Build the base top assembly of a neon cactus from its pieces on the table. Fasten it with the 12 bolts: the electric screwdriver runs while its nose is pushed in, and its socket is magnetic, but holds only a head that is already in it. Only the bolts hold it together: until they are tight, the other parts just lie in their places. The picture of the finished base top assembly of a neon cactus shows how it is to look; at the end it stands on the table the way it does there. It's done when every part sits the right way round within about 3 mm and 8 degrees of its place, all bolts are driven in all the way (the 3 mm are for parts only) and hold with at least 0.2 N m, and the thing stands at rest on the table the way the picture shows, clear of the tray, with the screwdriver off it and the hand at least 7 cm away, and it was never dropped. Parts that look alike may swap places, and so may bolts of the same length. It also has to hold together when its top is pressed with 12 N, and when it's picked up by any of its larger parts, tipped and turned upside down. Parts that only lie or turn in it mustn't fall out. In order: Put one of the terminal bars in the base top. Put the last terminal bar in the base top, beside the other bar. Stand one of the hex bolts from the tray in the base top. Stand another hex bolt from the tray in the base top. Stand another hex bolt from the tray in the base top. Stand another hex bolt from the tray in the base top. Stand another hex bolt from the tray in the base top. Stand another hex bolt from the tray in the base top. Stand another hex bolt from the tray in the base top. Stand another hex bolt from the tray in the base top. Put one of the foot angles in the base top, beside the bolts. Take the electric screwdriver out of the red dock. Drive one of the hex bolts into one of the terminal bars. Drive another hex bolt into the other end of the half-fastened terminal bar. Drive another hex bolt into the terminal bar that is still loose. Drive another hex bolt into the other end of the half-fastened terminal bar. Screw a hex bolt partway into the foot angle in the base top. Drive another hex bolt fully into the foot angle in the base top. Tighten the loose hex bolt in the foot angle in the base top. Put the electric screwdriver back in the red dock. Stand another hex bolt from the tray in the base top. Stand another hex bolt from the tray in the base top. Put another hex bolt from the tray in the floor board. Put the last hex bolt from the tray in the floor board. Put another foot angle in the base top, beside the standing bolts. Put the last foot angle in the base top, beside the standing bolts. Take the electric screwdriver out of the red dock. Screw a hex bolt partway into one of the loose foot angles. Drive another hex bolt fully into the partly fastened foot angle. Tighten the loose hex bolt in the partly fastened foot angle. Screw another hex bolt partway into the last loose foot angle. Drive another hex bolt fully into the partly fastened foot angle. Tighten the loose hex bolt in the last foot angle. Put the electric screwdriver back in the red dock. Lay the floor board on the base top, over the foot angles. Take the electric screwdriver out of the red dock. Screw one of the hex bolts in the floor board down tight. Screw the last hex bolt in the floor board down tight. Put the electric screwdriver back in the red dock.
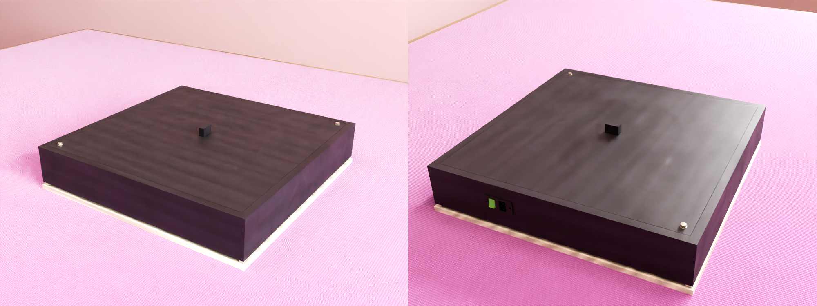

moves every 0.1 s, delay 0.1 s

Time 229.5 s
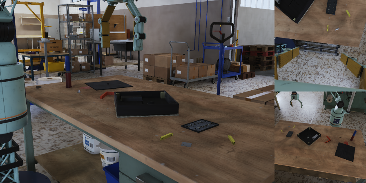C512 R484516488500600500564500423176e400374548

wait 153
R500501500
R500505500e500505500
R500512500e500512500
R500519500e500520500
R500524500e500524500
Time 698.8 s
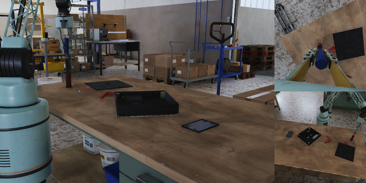C512 R370536753501600504599499512031e365402642

R501525499
R501532500
R500534500
R500536500
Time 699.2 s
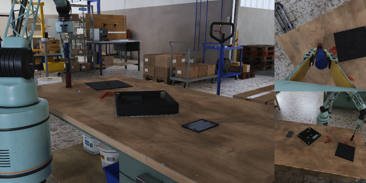C512 R370547752501600503599499512031e365405648

R501532500
R501526499
R501519499
R500513499
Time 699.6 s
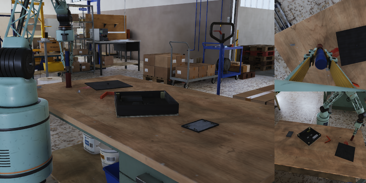C512 R370561752501600503599499512031e366409653

R500511500
R499510500
R499508500
R500506500
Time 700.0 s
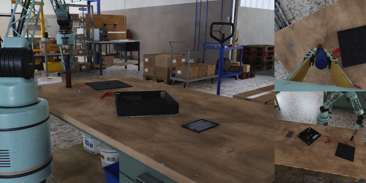C512 R370566752501600504599499512031e366411655

R500503500
hold
R500501501
hold
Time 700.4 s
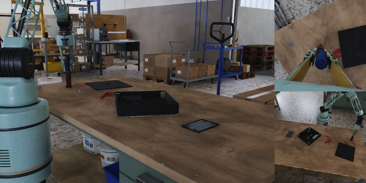C512 R370568752501600503599499512031e366411655

hold
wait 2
R500502501501500500521
hold
hold
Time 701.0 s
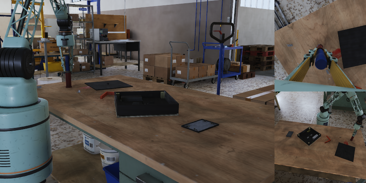C512 R370568752501600504599499512031e366411655

hold
hold
hold
hold
hold
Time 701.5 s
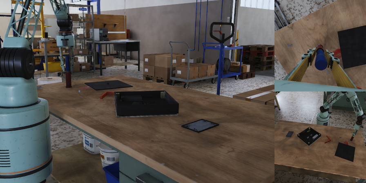C512 R370568752501600504599499512053e366412655

hold
hold
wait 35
R500497500
R500488500
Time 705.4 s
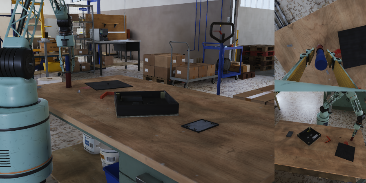C512 R370568752501600504599499512052e366411655

R500477500
R500463499
R500453499
R500445499
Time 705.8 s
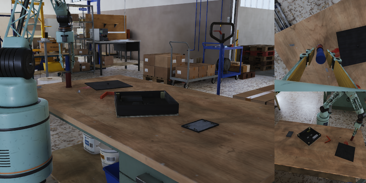C512 R370556752501600505599498512052e365405648

R503448497499499500460
R512460489499499500460
R522476480499498499460
R532493472499498499467
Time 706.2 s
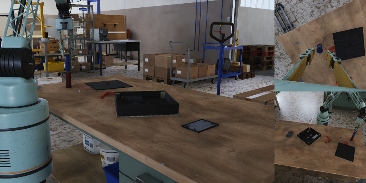C512 R373536749501600505599498513035e367398637

R537504466499497499500
R540509463499497499500
R540509462499497499500
R540509463498497499500
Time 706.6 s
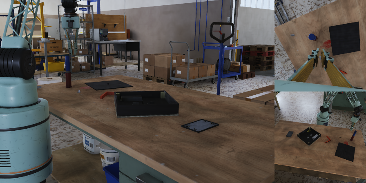C512 R389537734502600505598497518010e374393627

R539509463498497498500
R538509463499497498500
R538509462499497498500
R539511462498498497500
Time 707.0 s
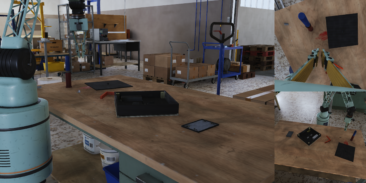C512 R406541718502600506597497522010e380389618

R538511463498498497500
R538510463499497498500
R539510462499497498500
R539510462498497497500
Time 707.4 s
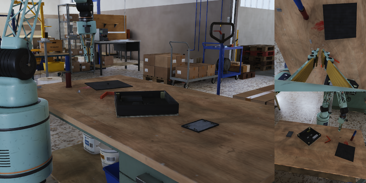C512 R422546702503600506596496527009e387387611

R538511463498497497500
R538510464499497497500
R538509463499497498500
R538509463498497498500
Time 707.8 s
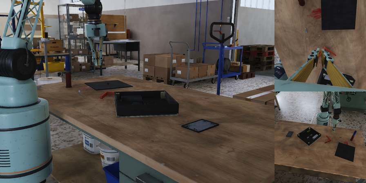C512 R439550686504600506595494531010e393386604

R540509463498498497500
R539508463499498497500
R539507463499497497500
R539508463498497497500
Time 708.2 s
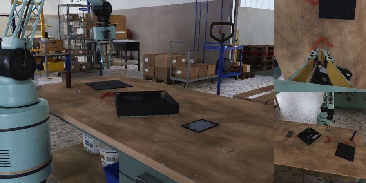C512 R456554670505600507593493535009e401385598

R539509462498498497500
R540509462499498497500
R539509462499497497500
R539509463498497497500
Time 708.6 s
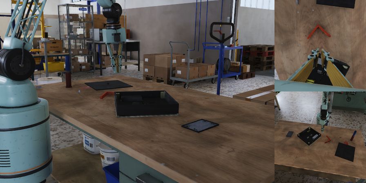C512 R472558653506600507592492539009e410386593

R539509463498498497500
R539510462498498497500
R540509462498497497500
R541509463499497497500
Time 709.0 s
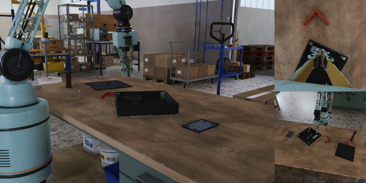C512 R489562637507599507590490543009e420388587

R540509463499497497500
R540509464498498497500
R540509464498498497500
R540509463498497497500
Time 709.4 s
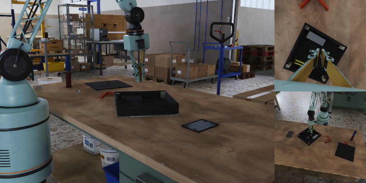C512 R506565621508599508587489547010e431392581

R540507463499497497500
R539508464499498498500
R539510463499498498500
R540512463499497497500
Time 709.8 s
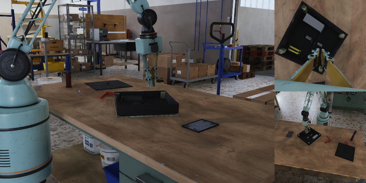C512 R523569605509599509585488551010e442397574

R541512463499497497500
R540510463499497497500
R539509463499498497500
R539510463499498497500
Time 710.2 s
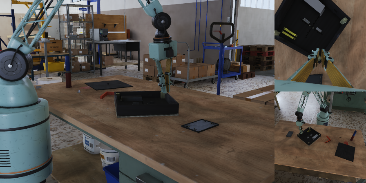C512 R540573589510599510582486555009e454403566

R541511463499498497500
R542512462499497497500
R541511461499497497500
R540512461499498497500
